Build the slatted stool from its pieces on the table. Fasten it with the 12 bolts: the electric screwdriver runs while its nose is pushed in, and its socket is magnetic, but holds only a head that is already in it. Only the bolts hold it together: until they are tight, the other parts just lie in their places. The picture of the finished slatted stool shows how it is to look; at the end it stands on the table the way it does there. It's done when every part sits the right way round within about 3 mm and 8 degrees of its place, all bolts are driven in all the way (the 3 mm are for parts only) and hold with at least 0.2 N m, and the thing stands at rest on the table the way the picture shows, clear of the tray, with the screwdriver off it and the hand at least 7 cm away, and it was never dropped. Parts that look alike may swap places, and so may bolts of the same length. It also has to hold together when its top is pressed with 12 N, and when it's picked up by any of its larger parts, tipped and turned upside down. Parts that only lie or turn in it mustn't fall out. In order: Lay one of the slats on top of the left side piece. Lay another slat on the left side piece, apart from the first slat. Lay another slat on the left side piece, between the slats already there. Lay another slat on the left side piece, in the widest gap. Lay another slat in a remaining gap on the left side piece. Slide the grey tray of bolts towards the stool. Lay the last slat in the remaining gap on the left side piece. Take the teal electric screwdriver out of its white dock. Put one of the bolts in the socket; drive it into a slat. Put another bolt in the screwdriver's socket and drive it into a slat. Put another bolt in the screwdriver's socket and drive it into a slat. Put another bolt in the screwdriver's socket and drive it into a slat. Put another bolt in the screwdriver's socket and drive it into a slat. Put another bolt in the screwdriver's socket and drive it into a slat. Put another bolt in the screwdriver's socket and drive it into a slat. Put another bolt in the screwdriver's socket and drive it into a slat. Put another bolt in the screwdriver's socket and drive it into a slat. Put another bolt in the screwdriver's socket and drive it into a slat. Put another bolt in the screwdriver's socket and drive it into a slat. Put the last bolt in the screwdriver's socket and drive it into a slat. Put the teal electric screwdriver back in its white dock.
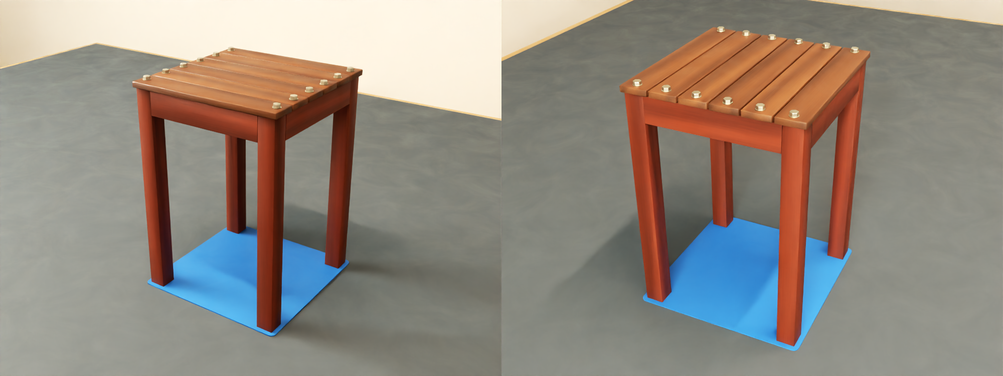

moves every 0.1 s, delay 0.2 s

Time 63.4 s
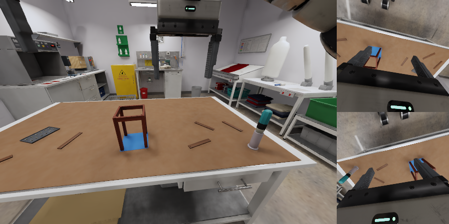C526 R508505319499600500401500488110e565485292 L421492307501600502401501489110e405474246 E494526

R500468500e509460514 L501466502e494445501
R500471501e510462517 L501468503e494445502
R499474500e512464523 L500464503e495440503
R499478500e516465531 L501455503e495432503
R499484500e519467538 L501451503e495428503
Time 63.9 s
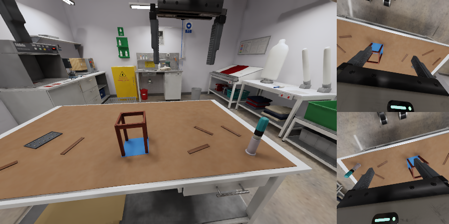C526 R505500317497600501401497488110e560481284 L418494306502600505401502489110e402477244 E494526

R499489501e522470543 L501450503e494427503
Re523473547 Le494427503
Re524474547 Le494427503
Re524474547 Le494427503
Re524474547 Le494427503
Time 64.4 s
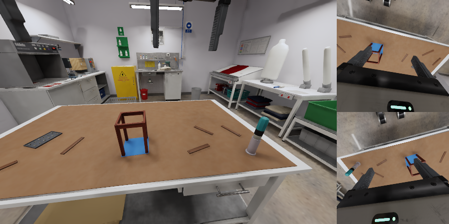C526 R505496317496600503401496488110e559479281 L418494305502600505401502489110e402477244 E494526

Re524474547 Le494427503
Re524474547 Le494427503
Re524474547 Le494427503
Re524474547 Le494427503
Re524474547 Le494427503
Re523474547 Le494427503
Re523474547 Le494427503
Re523474547 Le494427503
Re523474547 Le494427503
Re523474547 Le494427503
Re523474547 Le494427503
Re523474547 Le494427503
Re523474547 Le494427503
Re523474547 Le494427503
Re523474547 Le494427503 E501503
Re523474547 Le494427503 E507520
Re524474547 Le494427503 E516546
Re524474547 Le494427503 E524566
Re525474547 Le494427503 E524568
Re526474546 Le494427503 E517548
Re527474545 Le494427503
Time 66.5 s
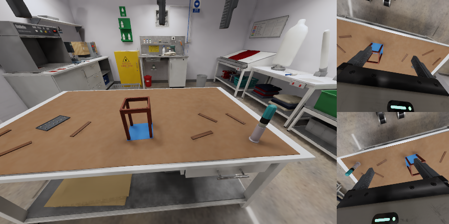C532 R511495318496600503400496492110e563478281 L424493309502600505400502492110e405476248 E498539

Re528474545 Le494427503
Re528474544 Le494427503
Re529474544 Le494427503
Re529474544 Le494427503
Re529474544 Le494427503
Re529474544 Le494427503
